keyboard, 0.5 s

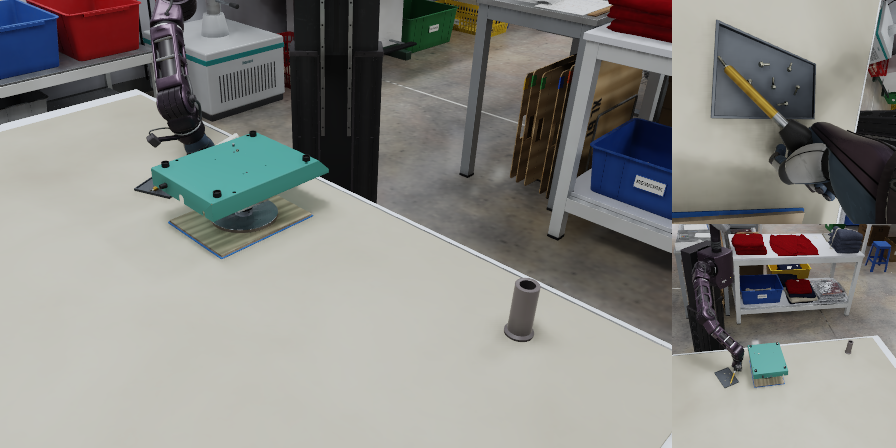R -275 687 1321, 47 80 -37, -16 49 86, 0, tips 30 53 86, 17 31 58, 5 29 58, -8 26 55, -18 25 53. Base. Camera 705, 0 51 86, 100 -1 0

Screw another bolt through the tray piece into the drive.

> a16 w7
